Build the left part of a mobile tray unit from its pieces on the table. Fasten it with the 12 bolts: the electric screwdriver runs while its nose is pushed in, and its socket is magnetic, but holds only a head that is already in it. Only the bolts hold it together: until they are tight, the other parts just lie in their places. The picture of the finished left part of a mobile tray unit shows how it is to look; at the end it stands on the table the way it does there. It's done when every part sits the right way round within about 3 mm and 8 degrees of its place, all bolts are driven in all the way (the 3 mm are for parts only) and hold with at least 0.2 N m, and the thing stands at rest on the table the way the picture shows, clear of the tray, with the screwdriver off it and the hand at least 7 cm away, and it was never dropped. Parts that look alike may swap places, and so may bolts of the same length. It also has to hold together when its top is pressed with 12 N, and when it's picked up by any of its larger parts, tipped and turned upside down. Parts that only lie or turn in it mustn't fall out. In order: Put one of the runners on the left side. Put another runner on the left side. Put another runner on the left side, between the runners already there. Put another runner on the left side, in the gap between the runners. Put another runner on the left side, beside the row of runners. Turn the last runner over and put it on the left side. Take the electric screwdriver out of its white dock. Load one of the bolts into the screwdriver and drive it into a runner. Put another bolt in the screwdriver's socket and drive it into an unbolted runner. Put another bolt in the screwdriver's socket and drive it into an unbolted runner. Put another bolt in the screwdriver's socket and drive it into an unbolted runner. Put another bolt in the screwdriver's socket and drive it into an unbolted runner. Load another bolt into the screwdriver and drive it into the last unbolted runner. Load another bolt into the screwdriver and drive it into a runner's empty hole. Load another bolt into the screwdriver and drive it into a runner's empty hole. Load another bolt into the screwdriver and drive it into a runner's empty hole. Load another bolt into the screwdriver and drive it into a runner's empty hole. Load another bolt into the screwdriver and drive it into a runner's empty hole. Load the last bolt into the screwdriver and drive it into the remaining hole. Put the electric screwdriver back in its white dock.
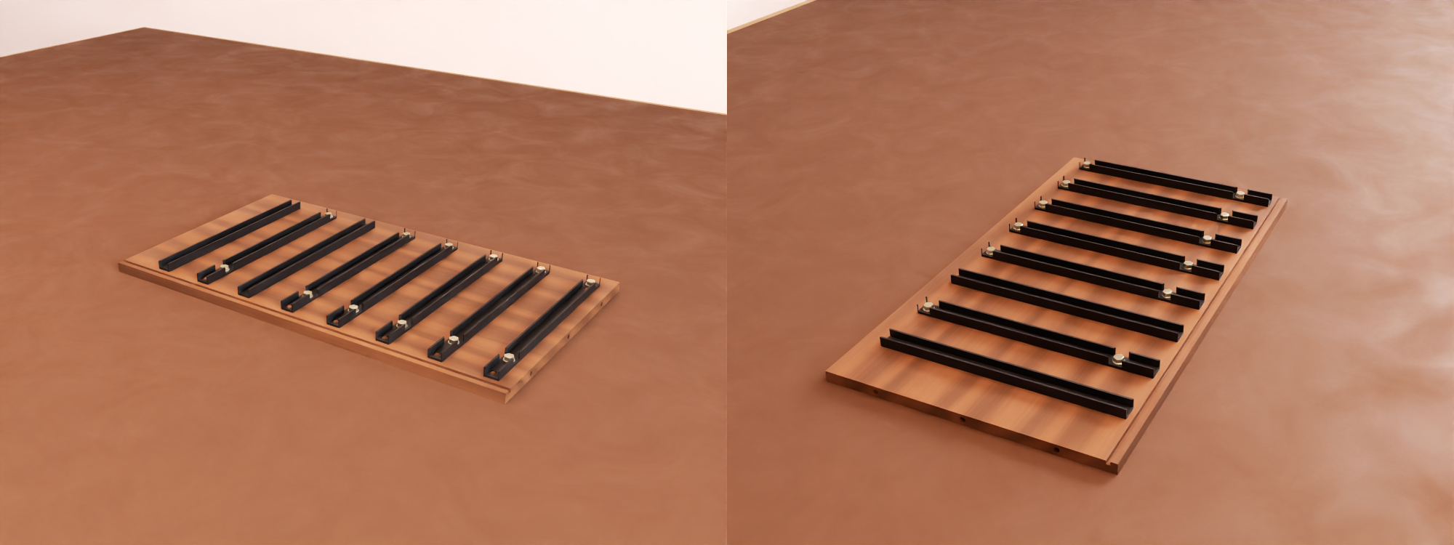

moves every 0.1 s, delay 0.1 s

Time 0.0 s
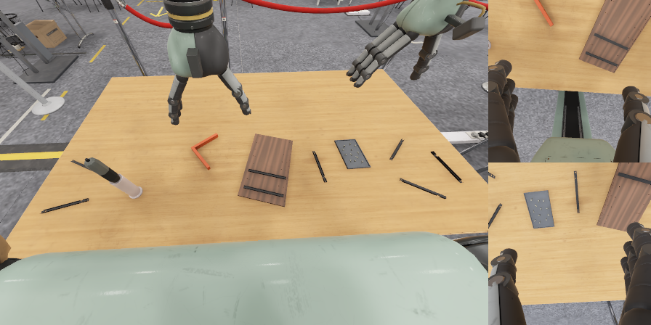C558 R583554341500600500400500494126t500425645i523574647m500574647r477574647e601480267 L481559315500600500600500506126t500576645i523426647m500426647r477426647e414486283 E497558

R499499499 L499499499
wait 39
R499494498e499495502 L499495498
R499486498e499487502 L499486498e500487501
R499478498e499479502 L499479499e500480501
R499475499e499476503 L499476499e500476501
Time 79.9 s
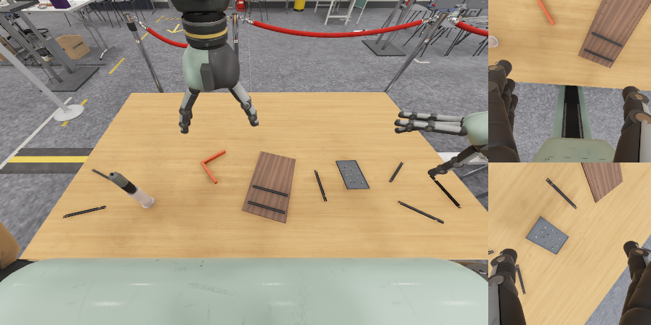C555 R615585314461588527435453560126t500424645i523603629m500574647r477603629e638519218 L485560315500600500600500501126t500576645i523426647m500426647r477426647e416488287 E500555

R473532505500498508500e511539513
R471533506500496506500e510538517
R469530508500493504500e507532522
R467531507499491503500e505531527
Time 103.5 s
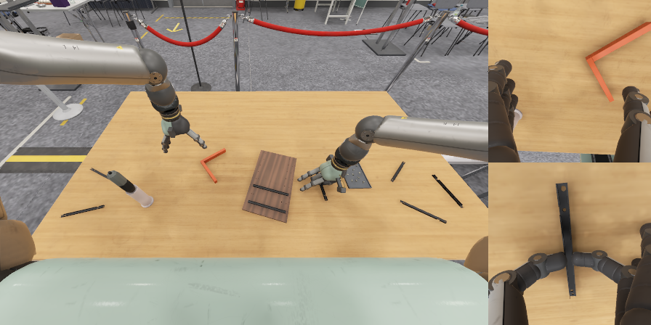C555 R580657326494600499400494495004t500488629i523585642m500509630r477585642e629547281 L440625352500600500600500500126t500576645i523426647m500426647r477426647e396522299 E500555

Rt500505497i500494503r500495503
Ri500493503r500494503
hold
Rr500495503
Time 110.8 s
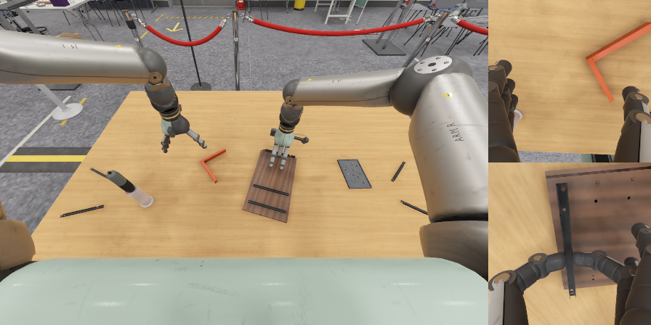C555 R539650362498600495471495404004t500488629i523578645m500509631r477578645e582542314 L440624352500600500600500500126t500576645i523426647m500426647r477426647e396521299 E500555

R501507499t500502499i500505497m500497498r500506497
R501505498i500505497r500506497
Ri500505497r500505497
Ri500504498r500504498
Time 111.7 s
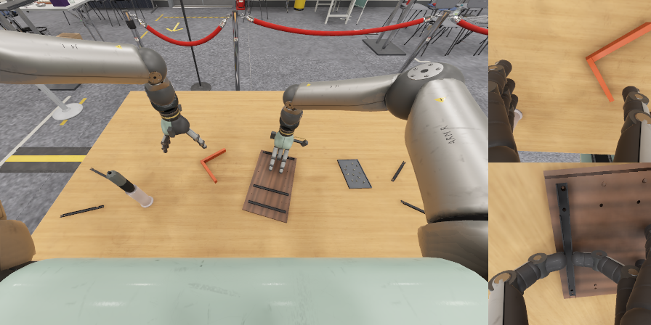C555 R540654362497600495472494404004t500488629i523589639m500509631r477589639e582544314 L440624352500600500600500500126t500576645i523426647m500426647r477426647e396521299 E500555

hold
hold
Rr500501499
Ri500501499
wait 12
R501500499
hold
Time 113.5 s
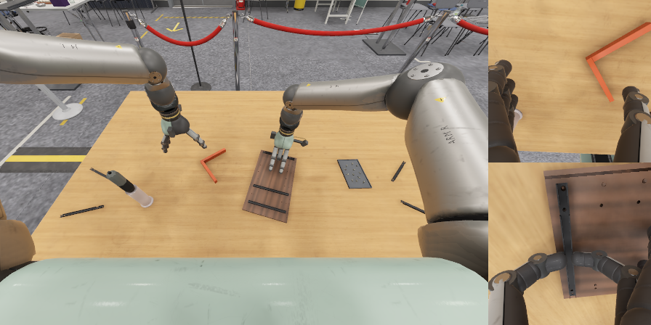C555 R540654362497600495472494404004t500488629i523591638m500509631r477591638e582544314 L440624352500600500600500500126t500576645i523426647m500426647r477426647e396521299 E500555

R501501499
R501502499
R501502499
R500501499m500497498
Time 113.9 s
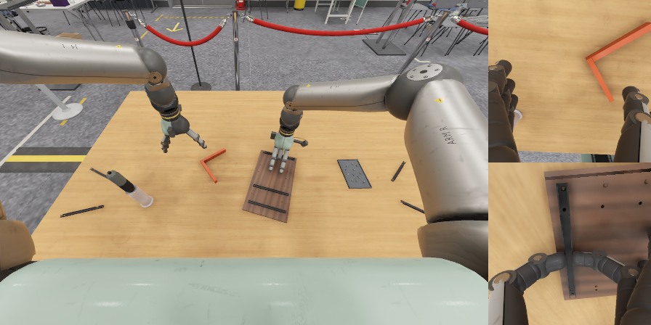C555 R540655362497600495472494404004t500488629i523591638m500509631r477591638e582544314 L440624352500600500600500500126t500576645i523426647m500426647r477426647e396521299 E500555

R500501499
hold
hold
hold
hold
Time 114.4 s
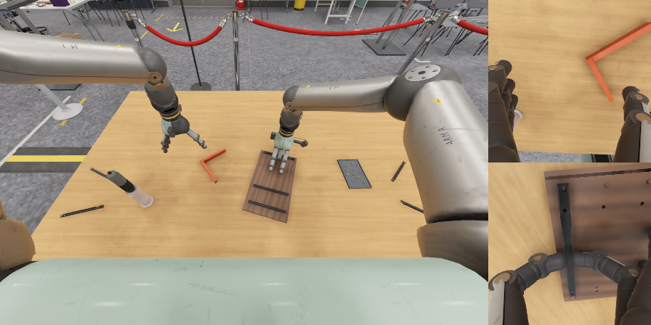C555 R540655362497600495472494404003t500488629i523591638m500509630r477591638e581545314 L440624352500600500600500500126t500576645i523426647m500426647r477426647e396521299 E500555

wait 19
Rt500501500m500499500
Rt500499500m500501500
hold
Rt500498500m500502500
Rt500498500m500502500
Rt500498500m500502500
Rt500498500i500504498m500502500r500504498
hold
Ri500504497r500504497
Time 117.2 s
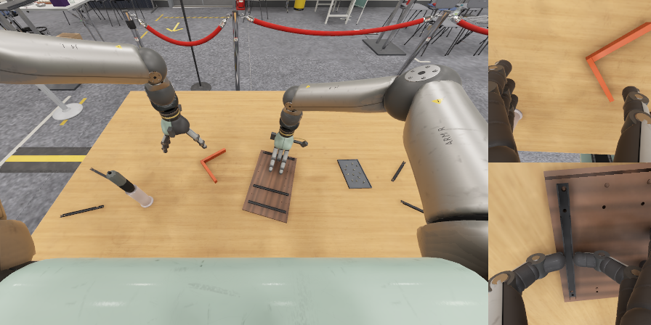C555 R540655362497600495472494404008t500486629i523594636m500512630r477594636e581545314 L440624352500600500600500500126t500576645i523426647m500426647r477426647e396521299 E500555

Ri500504496m500501500r500504496
hold
Ri500504497m500501501r500504497
R501497499
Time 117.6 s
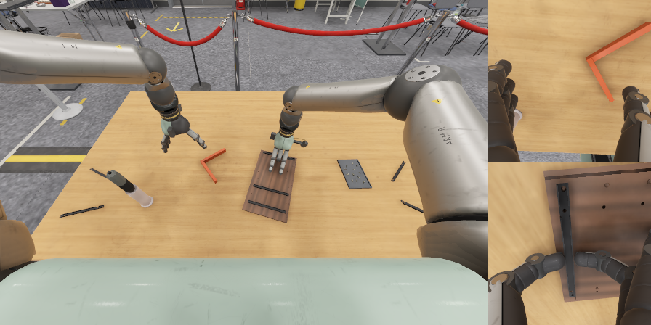C555 R540655362497600495472494404010t500486628i523594636m500513630r477594636e581545314 L440624352500600500600500500126t500576645i523426647m500426647r477426647e396521299 E500555

R501494499t500497501i500505496m500503501r500505496
R500488499i500504496m500503500r500504496
R500483498t500497500i500504496r500504496
R501481498i500504496r500504496
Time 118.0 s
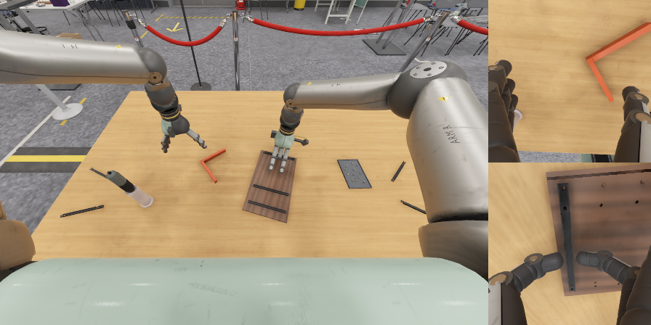C555 R540652362497600495472494404014t500484629i523598633m500515631r477598633e582543314 L440624352500600500600500500126t500576645i523426647m500426647r477426647e396521299 E500555

R501482499i500502498r500502498
R500490499r500505496
hold
R500499499i500503498
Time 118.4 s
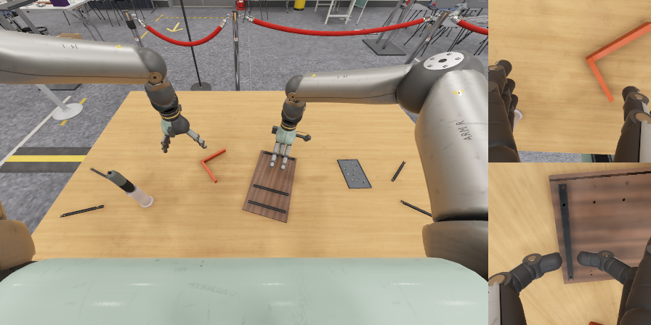C555 R540647362497600495472494404016t500482629i523596635m500516631r477598633e583539313 L440624352500600500600500500126t500576645i523426647m500426647r477426647e396521299 E500555

Re494498502
Ri500504497r500502498
Ri500505496
hold
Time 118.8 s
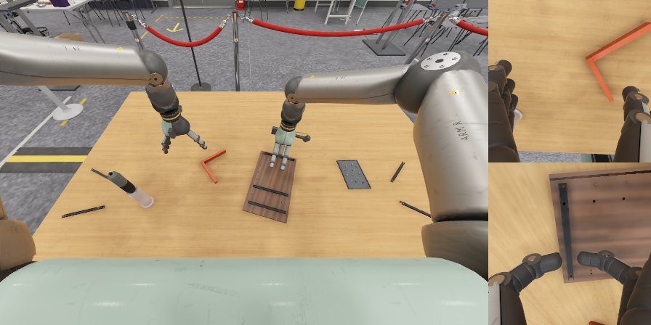C555 R540648362497600495472494404016t500482629i523600632m500516631r477601630e583540313 L440625352500600500600500500126t500576645i523426647m500426647r477426647e396522299 E500555

R501499499500501500500r500502498
hold
R500499499500500500500r500503497
hold
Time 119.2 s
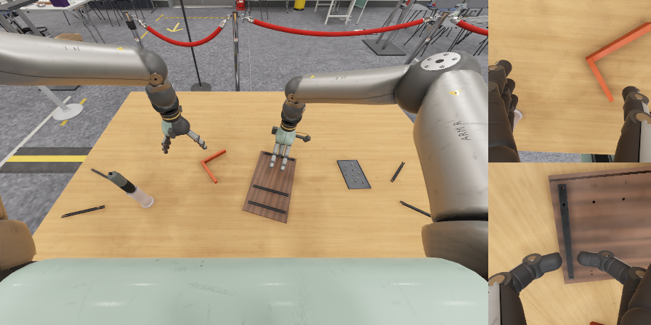C555 R540648362497600495471494404016t500482629i523603629m500516631r477601631e583540313 L440625352500600500600500500126t500576645i523426647m500426647r477426647e396522299 E500555

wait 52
Li500499500r500499500
Li500492496r500492496
Li500484492r500484492
Li500481489r500481489
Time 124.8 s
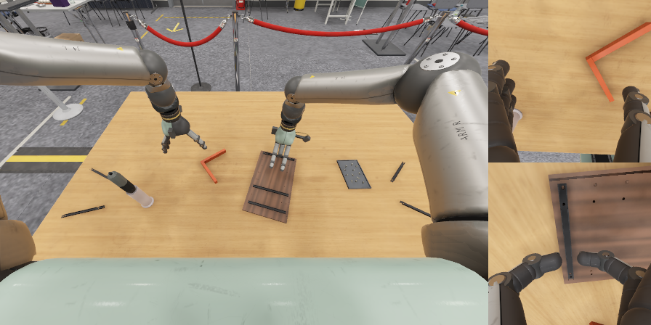C555 R540648362497600495471494404016t500482629i523603629m500516631r477601631e583540313 L440625352500600500600500500126t500576645i523422645m500426647r477422645e396522299 E500555

Li500483489r500483489
Li500487491r500487491
Li500491493r500491493
Li500495496r500495496
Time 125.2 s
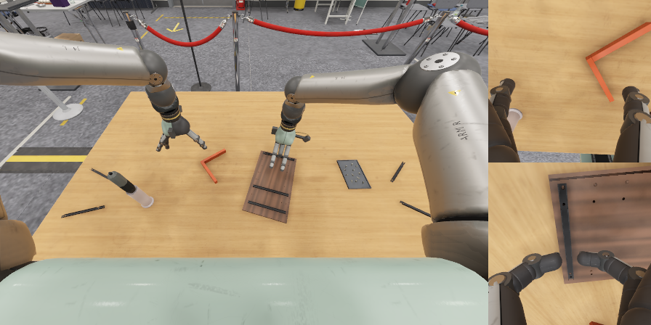C555 R540648362497600495471494404016t500482629i523603629m500516631r477601631e583540313 L440625352500600500600500500126t500576645i523400632m500426647r477400632e396522299 E500555

hold
Li500498498r500498498
Li500499499r500499499
Lr500499499
Li500498498
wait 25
R503498497 L499499499500498500500t500497500i500499499m500504500
R509496495 L496499498500494500500t500493500m500507500
R518492492500501500500 L490499497500488500500t500490500m500509500
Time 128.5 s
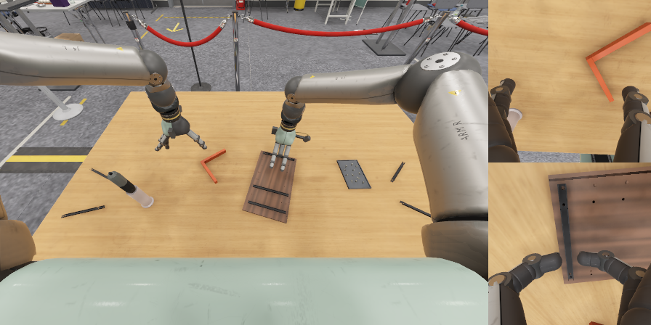C555 R540647362497600494471494404016t500482629i523603629m500516631r477601631e583540313 L440625352500600500600500502126t500575645i523399630m500427647r477399630e396522299 E500555

R527487489500502500500 L485499497500481500500t500489500m500510500
R536483485501503500500 L480499496500475501500t500491500m500510500
R543480482501503500500 L477499495500470501500t500492500m500511500
R546481481500503499500 L475499494500467500500t500494500m500511500
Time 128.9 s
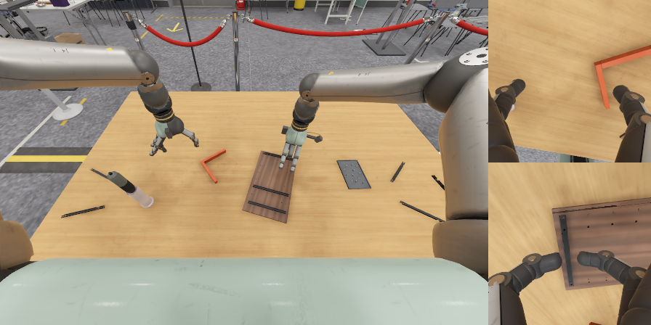C555 R552642357497600495469495405016t500482629i523603629m500516631r477601631e595536308 L433625351499600500596501528106t500563646i523399631m500440647r477399630e391524296 E500555

R548482481500503499500 L473499494500466500500t500494499m500511500
R547483482501503499500e532489473 L473499494500467501500t500494499m500511498
R548484482501504499500 L474500495500467501500t500493499m500511493
R549486481500504500500 L474500494499466500500t500492500m500511489e489505491
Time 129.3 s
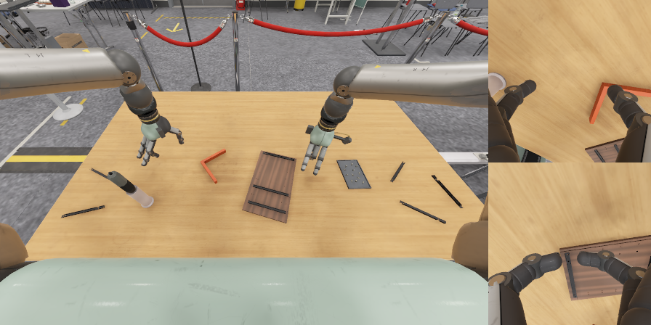C555 R572634350498600497464496407016t500482629i523603629m500516631r477601631e611530297 L422625349499600500570501571085t500556645i523399631m500453646r477399630e383527291 E500555

R548488480500503500500 L474500494499467500500t500491499m500510486
R549489478500503499500 L473500494500466501500t500491495m500510490
R550490478500503499500 L473501494500466501500t500491492i500498498m500510495
R550491479501504499500 L474502495500466500500t500491490m500510499
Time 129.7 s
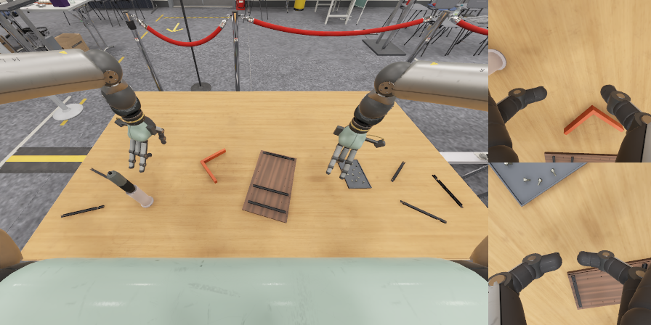C555 R593629342498600498460497409016t500482629i523603629m500516631r477601631e625529282 L410625347499600498527502596060t500546644i523399631m500468632r477399630e377529286 E500555

R550493479501504499500e520504468 L474503496499466500500t500491488m500511500
R549494480500503499500 L474503496499467500500t500490491m500505500
R549495481500503499500 L473504495500467500500t500491495m500505500
R548497481501503499500 L472505493500466500500t500493498m500504499e491506489
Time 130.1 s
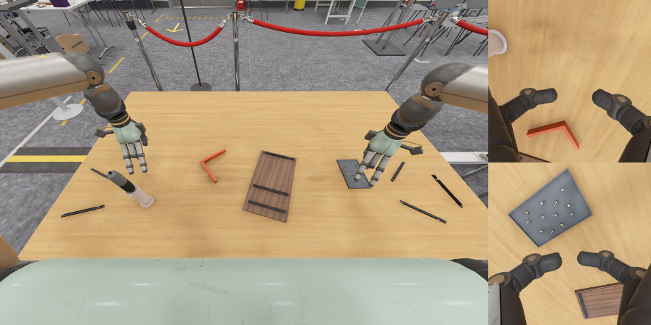C555 R615626334499600499455498411016t500482629i523603629m500516631r477601631e635532267 L399626345500600497476503597036t500533631i523400631m500480631r477399630e372533282 E500555

R541498483501503499500 L474504494500467500500t500494500m500504500
R532499485500503499500 L473504495500466500500t500494501
R521499490 L473505495500467500500t500494500
R511499494500501499500 L473507495499467500500t500495500
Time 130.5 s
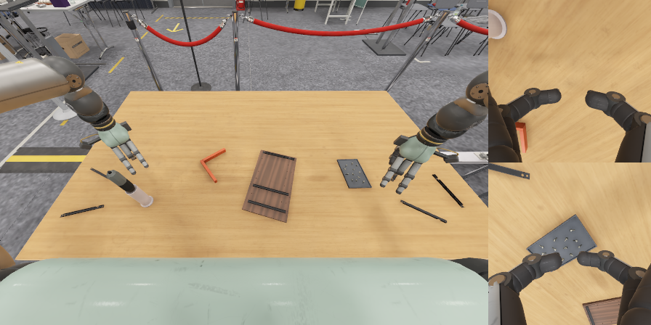C555 R633625327499600500451499413016t500482629i523603629m500516631r477601631e640537256 L387628343502600498431503572025t500526629i523400632m500483631r477399630e367536276 E500555

L473506496499467500500t500495500
R500499499 L473506496500467500500t500495500
R500499499 L473507495501467500500t500499499m500503499r500499499e495505493
L473507495500466500500t500497498i500500499m500507497r500501501
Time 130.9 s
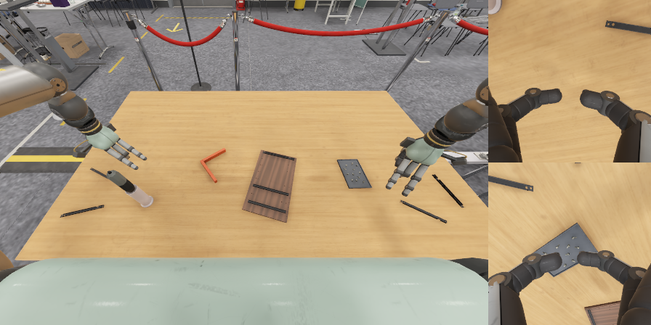C555 R636625325500600500450500413016t500482629i523603629m500516631r477601631e641538254 L375631341503600498405504530019t500520629i523400632m500484631r477399630e365539272 E500555

L474507495500467500500t500495497i500503503m500510495r500504504
L472508495500467500500t500498501i500496496m500497501r500498498
L473509495501467500500t500500501i500496496
L474509495501467500500i500495496
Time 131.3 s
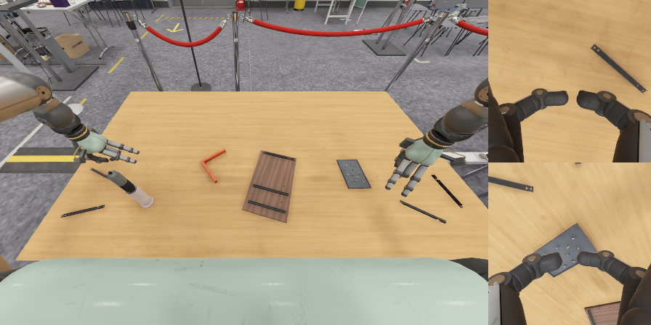C555 R636625325500600500450500413016t500482629i523603629m500516631r477601631e641538254 L363635339504600500402504479009t500517628i523402633m500491628r477401633e363543269 E500555

L474509495500466500500
L475508496501467499500m500499500
L474509496501467500500
L476512495500471500500
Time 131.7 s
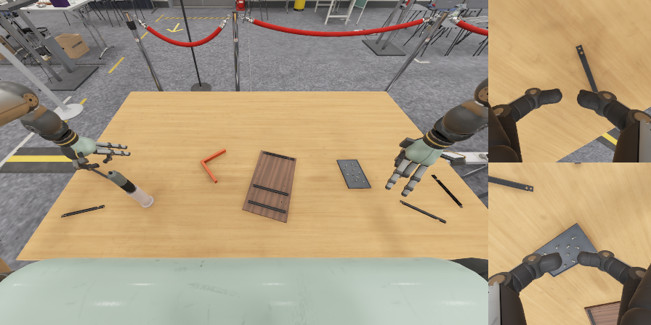C555 R636625325500600500450500413016t500482629i523603629m500516631r477601631e641538254 L352639338504600503425505434016t500518629i523397629m500484631r477398629e361546266 E500555

L481515496500476500500e502504504
L486517498501483500500
L491518499501490500500
L497516498500495500500
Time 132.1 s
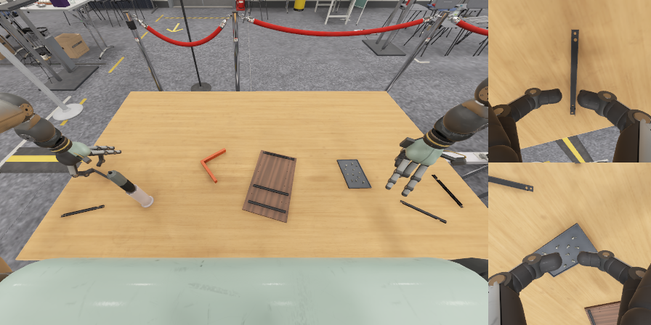C555 R636625325500600500450500413016t500482629i523603629m500516631r477601631e641538254 L343646337503600504454505412016t500518629i523397629m500484631r477397629e362548267 E500555

L499512498
L501507499
hold
hold
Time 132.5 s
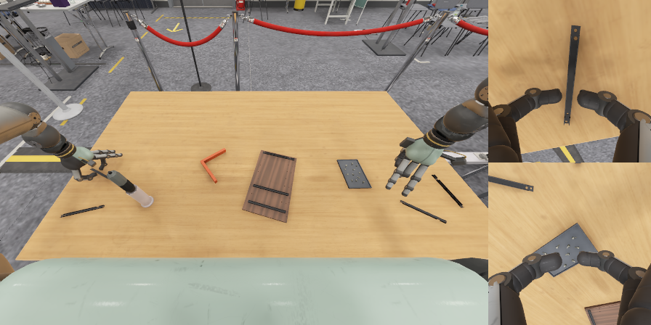C555 R636625325500600500450500413016t500482629i523603629m500516631r477601631e641538254 L343651336503600504458505409016t500518629i523397629m500484630r477397629e362551268 E500555

hold
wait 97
L499500499
L499501499
L499502500501500501500
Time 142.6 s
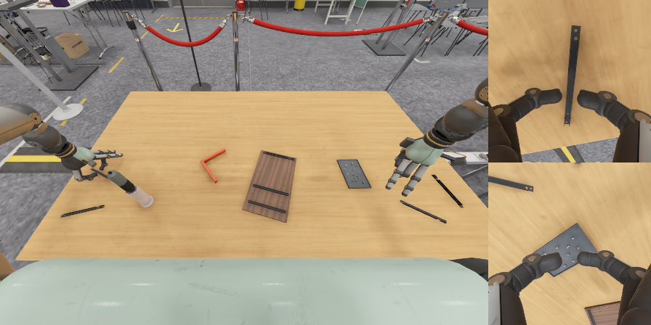C555 R636625325500600500450500413016t500482629i523603629m500516631r477601631e641538254 L342652336503600504458505410016t500518629i523397629m500484631r477397629e362551268 E500555

L499503500
L498503500
L499504500
L499505500
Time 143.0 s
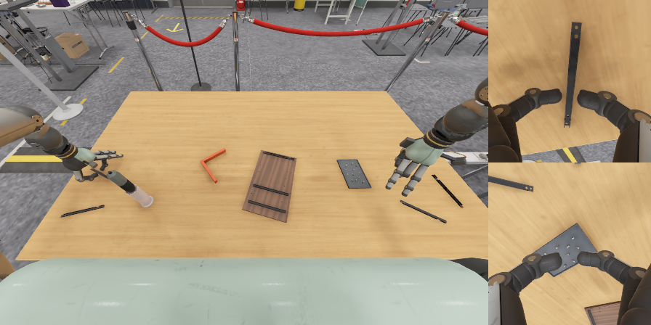C555 R636625325500600500450500413016t500482629i523603629m500516631r477601631e641538254 L342653337502600505458505410016t500518629i523397629m500484630r477397629e362551269 E500555

L499505500
L499504499
L500504499
L500505499
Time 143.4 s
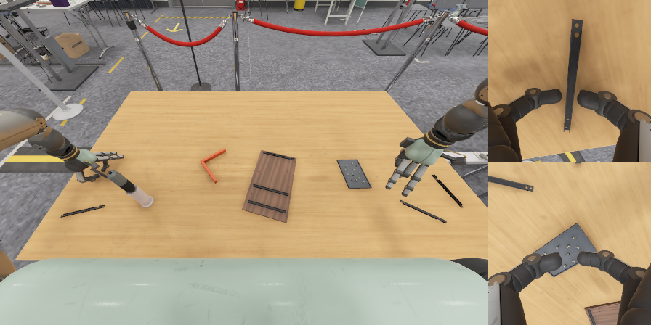C555 R636625325500600500450500413016t500482629i523603629m500516631r477601631e641538254 L341656337502600505458505410016t500518629i523397629m500484630r477397629e363552269 E500555

L500505499
L500505499
L501503499
L501498499
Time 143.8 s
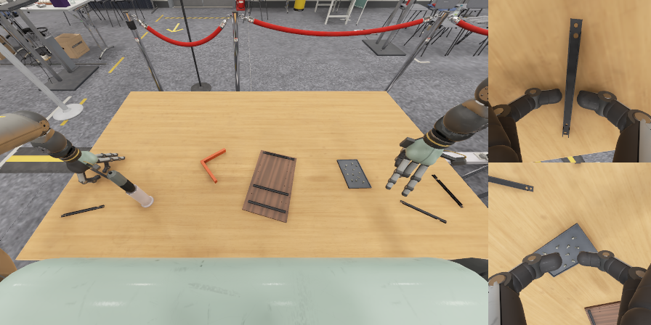C555 R636625325500600500450500413016t500482629i523603629m500516631r477601631e641538255 L341658337502600505458505410016t500517628i523397629m500484630r477397629e363554270 E500555

hold
L500499500
hold
hold
hold
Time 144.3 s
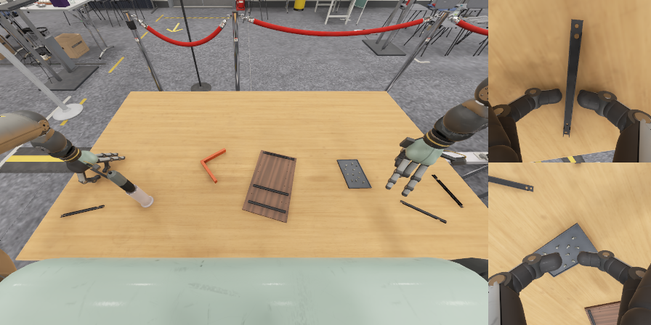C555 R636625325500600500450500413016t500482629i523603629m500516631r477601631e641538254 L341658337502600505458505410016t500518629i523397629m500484631r477397629e363553270 E500555

hold
hold
hold
hold
hold
Lt500500501
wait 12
L500499499
hold
L500498499
Lt500498500m500502500
Lt500495500m500505500
hold
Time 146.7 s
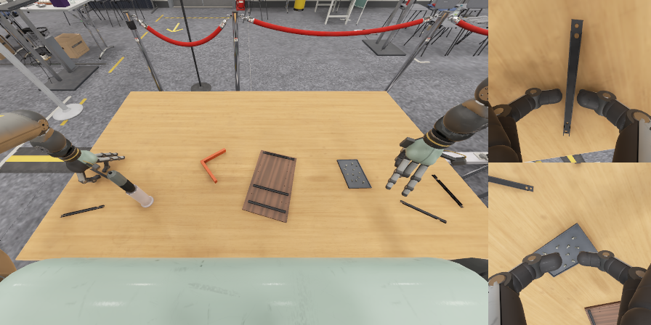C555 R636625325500600500450500413016t500482629i523603629m500516631r477601631e641538254 L341657337502600505458505410015t500517629i523397629m500485630r477397629e363553270 E500555

Lt500496500m500505500
Lt500496500m500505500
Lt500496500m500505500
Lt500500499m500501499
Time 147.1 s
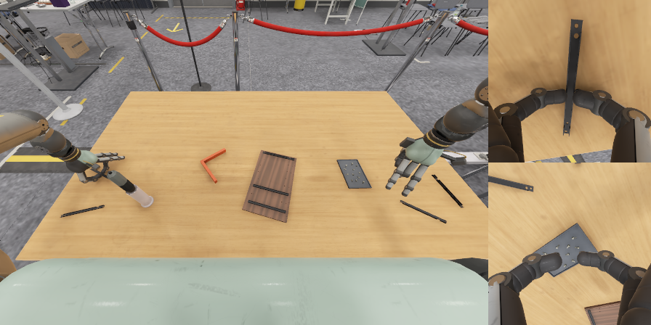C555 R636625325500600500450500413016t500482629i523603629m500516631r477601631e641538254 L341657337502600505458505410005t500512630i523397629m500490631r477397629e363553270 E500555

Lt500499498i500502502m500504497r500502502
Lt500498497i500505504m500505496r500506505
Lt500497498i500506505m500505498
Li500506505m500505498r500506505
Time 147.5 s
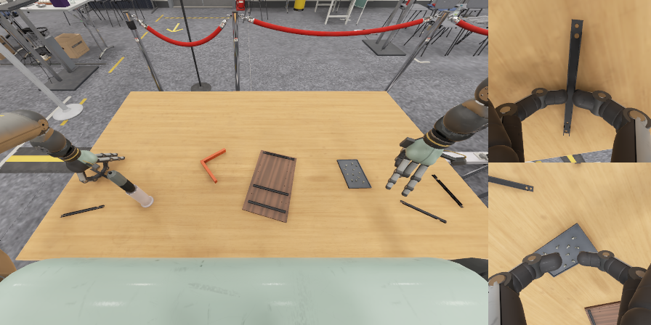C555 R636625325500600500450500413016t500482629i523603629m500516631r477601631e641538254 L341657337502600505458505410004t500512629i523401632m500491630r477401632e363553270 E500555

Li500506505m500506497r500506505
Lt500496498i500506505m500507497r500506505
Li500506504r500506504
hold
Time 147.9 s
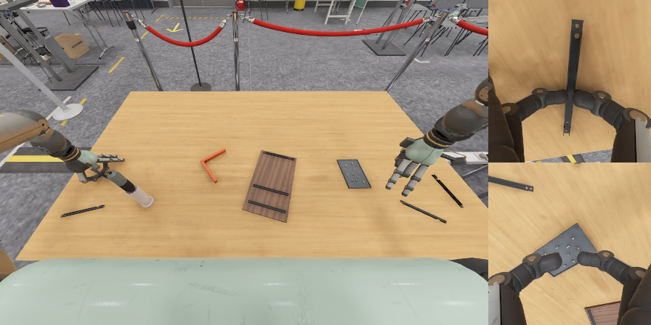C555 R636625325500600500450500413016t500482629i523603629m500516631r477601631e641538254 L341657337502600505458505410004t500512629i523407637m500491630r477407638e363553270 E500555

Li500503502
Li500505503m500507496r500505503
Li500506504r500506504
Li500505503r500506504
Lr500505503
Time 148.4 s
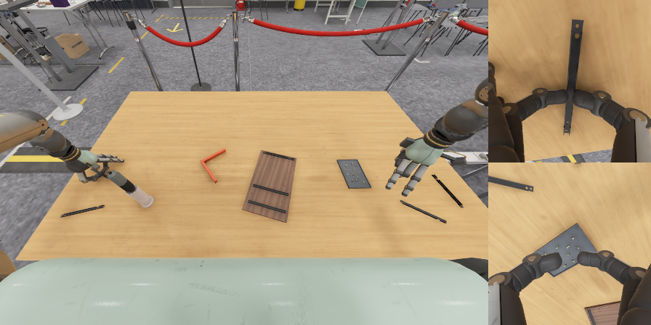C555 R636625325500600500450500413016t500482629i523603629m500516631r477601631e641538254 L341657337502600505458506410004t500512629i523411640m500491630r477412640e363553270 E500555

Li500503502r500503502
Li500504502r500502501
Li500503502
hold
Li500504502r500504502
Li500503501
Li500503502r500505503
Li500506503r500506503
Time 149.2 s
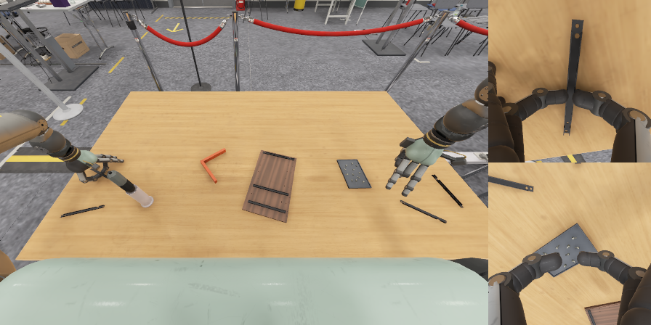C555 R636625325500600500450500413016t500482629i523603629m500516631r477601631e641538254 L341657337502600506458506410004t500512629i523412640m500491630r477413641e363553269 E500555

hold
Li500504502r500505503
Li500506503r500506503
hold
Lr500505503
Li500506503r500506503
Li500506503
Lr500505502
L499501497i500506503r500505503
Lr500506503
hold
Li500506503r500505502
Lr500505503
Li500506503r500506503
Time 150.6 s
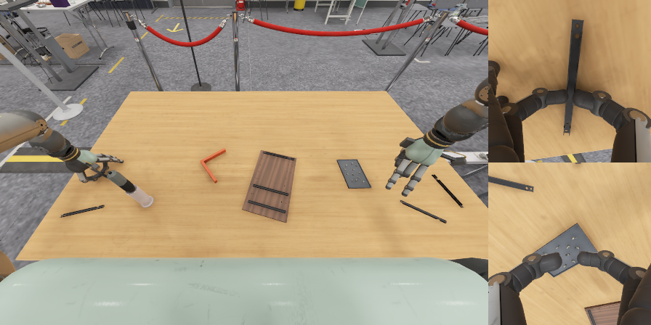C555 R636625325500600500450500413016t500482629i523603629m500516631r477601631e641538254 L341657337502600506458507410004t500512629i523415642m500491630r477416642e362553269 E500555

hold
Lr500505502
hold
Li500506503r500506503
hold
L499500498
L499498498
L500494498i500506503
L500488498
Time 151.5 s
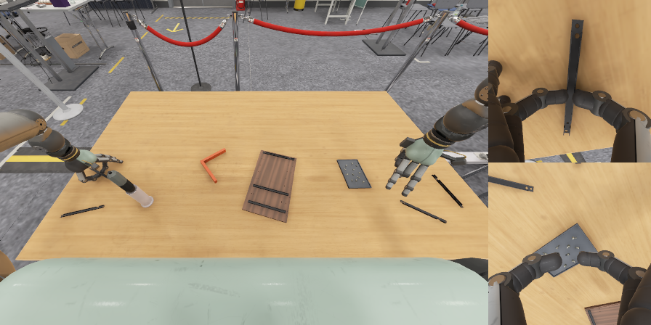C555 R636625325500600500450500413016t500482629i523603629m500516631r477601631e641538254 L341656337502600506458506410004t500512629i523418643m500491630r477418643e362553269 E500555

L504483500499502500500
L509480503500504500500
L517481505500507500500
L524484507500511500500
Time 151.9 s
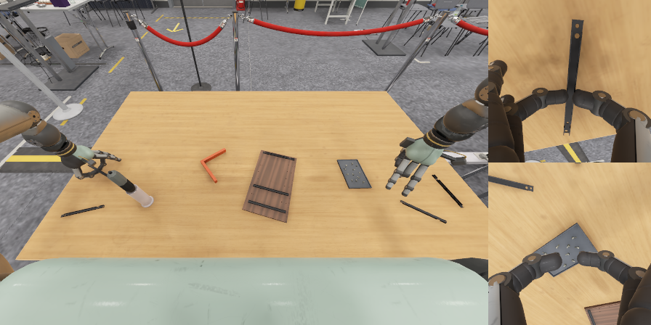C555 R636625325500600500450500413016t500482629i523603629m500516631r477601631e641538254 L344649338502600505454506411004t500512629i523422645m500491630r477422645e362550268 E500555

L531488510500514500500
L535492510499516500500
L537493510500518500500
L538494510500518500500
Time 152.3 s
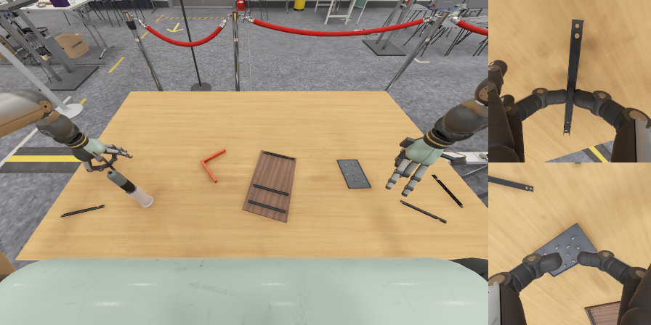C555 R636625325500600500450500413016t500482629i523603629m500516631r477601631e641538254 L357645342503600504435505424004t500512629i523422645m500491630r477422645e363548270 E500555

L540495509500518499500e508493514
L540496509500518499500
L539495508500518500500
L538494508500518500500
